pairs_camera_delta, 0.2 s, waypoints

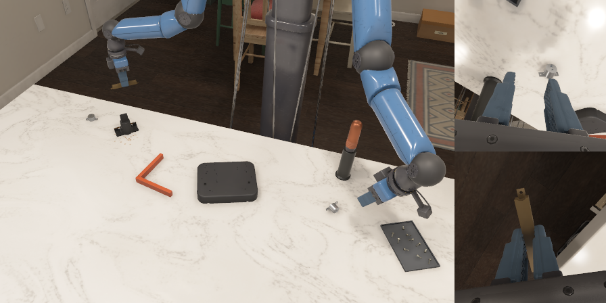R -418 -281 1599, 1 73 68, 41 62 -67, 13. L 385 124 1065, -23 38 90, -86 35 -37, 38. Base. Camera 1674, 0 -74 -68

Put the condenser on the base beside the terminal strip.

R: position x=+0 y=+0 z=+0 grip=-13 | L: position x=-43 y=-2 z=+22 rotation rx=+0.0 ry=+0.3 rz=+0.4
